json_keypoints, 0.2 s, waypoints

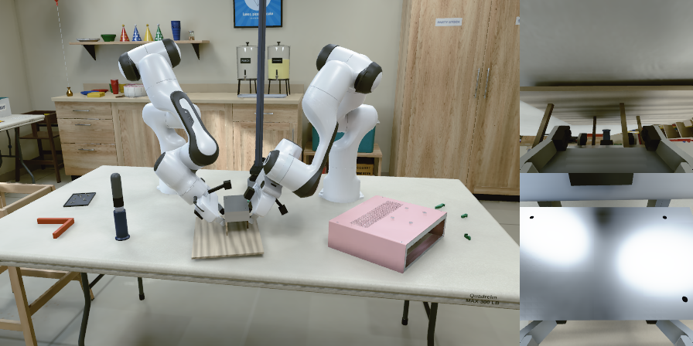R 466 -43 60, -19 66 -72, 96 27 0, 80. L 438 49 62, 15 -49 -86, 96 28 0, 80. Camera 1748 317 617, -94 -17 -29, -17 99 -1
{"right": {"points": [488.3, -122.1, 146.6, 417.5, -55.9, 59.9, 513.9, -29.1, 59.4]}, "left": {"points": [420.4, 108.8, 164.7, 485.9, 63.2, 62.0, 389.8, 35.6, 61.6]}}

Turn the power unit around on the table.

{"right": {"points": [470.6, -105.7, 150.0, 403.5, -35.5, 63.5, 501.2, -13.9, 63.1]}, "left": {"points": [419.1, 122.1, 165.9, 482.0, 72.4, 63.5, 384.2, 51.3, 62.6]}}
